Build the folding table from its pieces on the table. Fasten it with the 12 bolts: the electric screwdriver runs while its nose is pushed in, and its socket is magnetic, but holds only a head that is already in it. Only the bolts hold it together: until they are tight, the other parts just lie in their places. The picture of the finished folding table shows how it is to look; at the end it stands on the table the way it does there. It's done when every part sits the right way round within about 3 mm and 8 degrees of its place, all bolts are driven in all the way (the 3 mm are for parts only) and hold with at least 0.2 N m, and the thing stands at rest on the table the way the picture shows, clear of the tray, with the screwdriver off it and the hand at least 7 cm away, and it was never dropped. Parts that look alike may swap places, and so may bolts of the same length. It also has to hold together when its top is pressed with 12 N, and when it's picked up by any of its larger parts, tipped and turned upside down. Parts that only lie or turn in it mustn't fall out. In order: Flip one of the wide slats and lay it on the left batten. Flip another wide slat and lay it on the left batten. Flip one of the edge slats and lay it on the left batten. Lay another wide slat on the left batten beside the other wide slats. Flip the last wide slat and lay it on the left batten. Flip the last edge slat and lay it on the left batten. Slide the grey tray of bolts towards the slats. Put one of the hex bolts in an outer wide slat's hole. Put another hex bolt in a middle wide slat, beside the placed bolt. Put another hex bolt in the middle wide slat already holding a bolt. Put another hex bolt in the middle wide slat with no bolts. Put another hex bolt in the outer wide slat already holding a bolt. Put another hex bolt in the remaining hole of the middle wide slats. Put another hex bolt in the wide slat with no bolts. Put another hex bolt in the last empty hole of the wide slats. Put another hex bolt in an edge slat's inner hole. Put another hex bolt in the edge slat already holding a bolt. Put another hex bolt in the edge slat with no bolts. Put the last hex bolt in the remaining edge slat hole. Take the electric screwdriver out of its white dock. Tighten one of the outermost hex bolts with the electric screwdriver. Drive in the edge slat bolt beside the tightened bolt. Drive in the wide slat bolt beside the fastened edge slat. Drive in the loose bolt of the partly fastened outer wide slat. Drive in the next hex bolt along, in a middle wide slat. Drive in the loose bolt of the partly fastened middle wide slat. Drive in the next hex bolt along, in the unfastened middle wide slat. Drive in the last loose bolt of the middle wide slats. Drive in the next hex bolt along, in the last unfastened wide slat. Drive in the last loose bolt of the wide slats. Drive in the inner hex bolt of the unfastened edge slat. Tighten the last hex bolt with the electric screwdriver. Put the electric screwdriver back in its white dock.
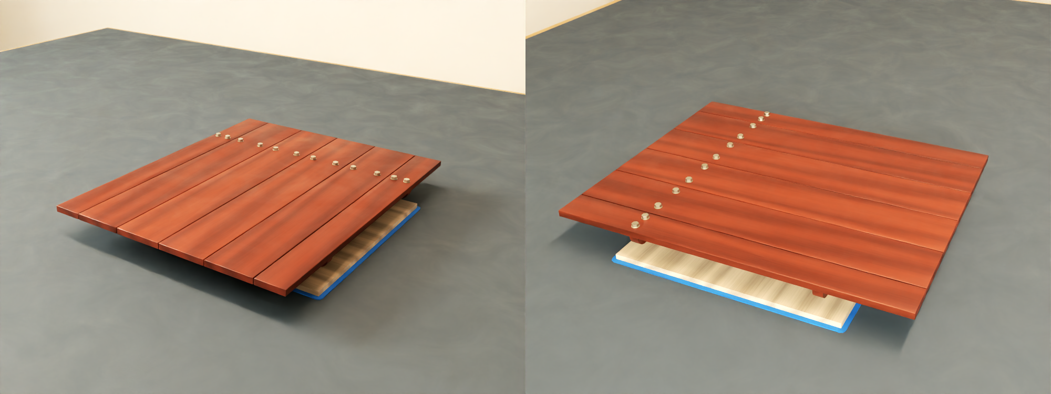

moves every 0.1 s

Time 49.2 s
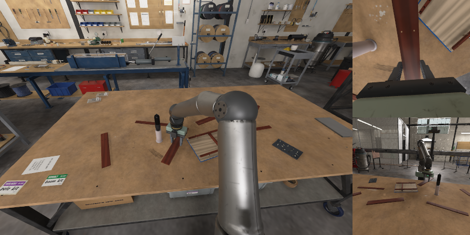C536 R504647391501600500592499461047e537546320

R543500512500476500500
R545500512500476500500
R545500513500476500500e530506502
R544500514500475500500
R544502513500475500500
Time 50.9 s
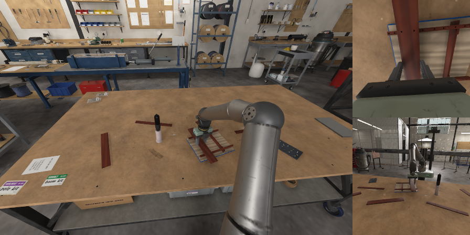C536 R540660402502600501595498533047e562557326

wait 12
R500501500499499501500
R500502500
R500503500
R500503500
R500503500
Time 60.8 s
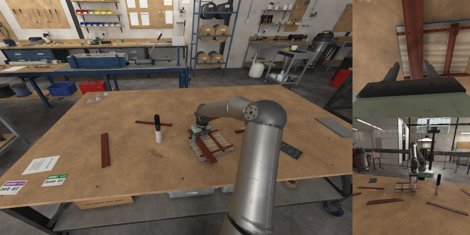C536 R534652401501600500594499533064e560554324

R452488488
R449496489500499500500
R448500489
R449501490e478501505
R449500490500499500500
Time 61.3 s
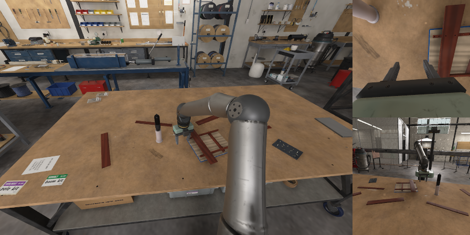C536 R509649395501600501594499534064e547551324

R448500490
R447500490
R448500490500499500500
R449500489e475506506
R449500489
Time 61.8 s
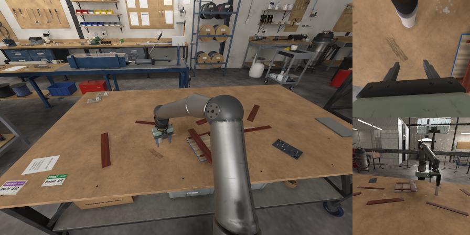C536 R478649389501600501593499536064e532552327

R449501490500499500500
R449500490
R450500489
R449500489
R450501488500499500500e471514504
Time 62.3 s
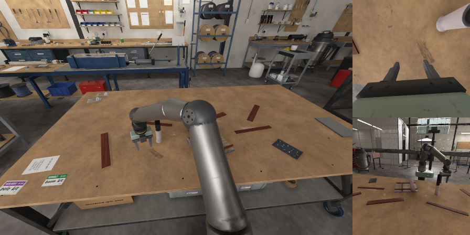C536 R450649383501600500593499537064e515558330

R450500488
R449500488
R447501488500499501500
R449500490
R450499490501499500500
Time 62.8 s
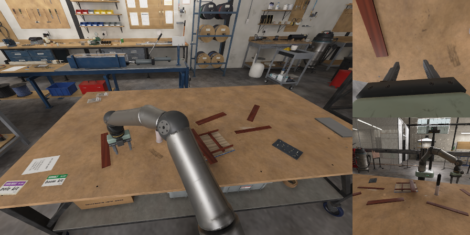C536 R424649377501600500592499538064e496568330

R449500489
R450504489500499500500
R453511490
R464517492
R480519495
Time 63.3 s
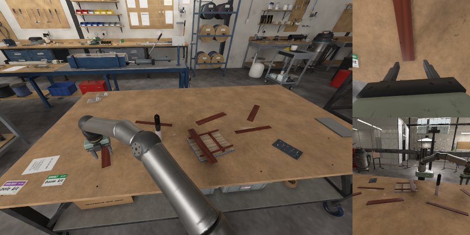C536 R397652371501600500592499539064e474586325

R493515499
R498509500
R500503500
hold
hold
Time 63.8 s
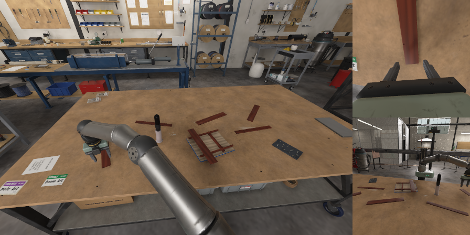C536 R394657370501600500592499539064e472589324

hold
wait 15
R500496500
R500491500
R500488500
R500489500
